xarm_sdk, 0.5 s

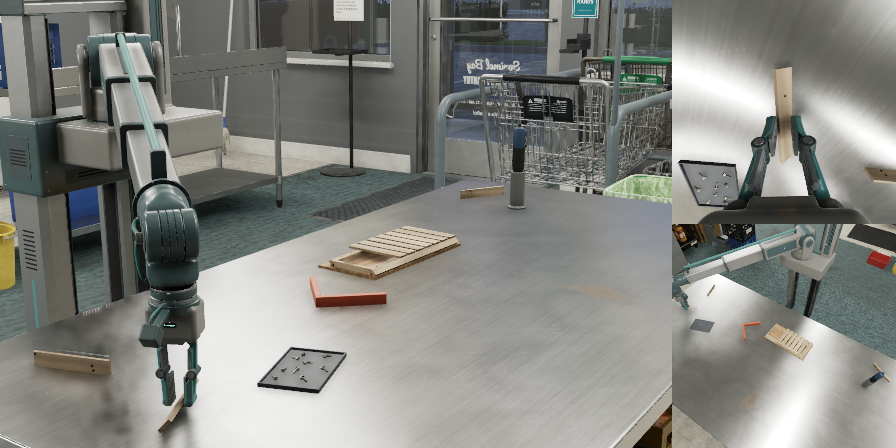R 786 -570 27, 0 -1 -100, -88 -48 0, 17. Base. Camera 1687 -1411 578, -58 78 -25, 81 59 -1
arm.set_servo_cartesian([785.7, -569.6, 27.3, 179.9, -0.3, -61.2])
arm.set_gripper_position(154)
base.move(0.0, 0.0, 0.0)

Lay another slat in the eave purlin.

arm.set_servo_cartesian([786.4, -568.4, 24.6, 179.9, -0.3, -61.2])
arm.set_gripper_position(341)
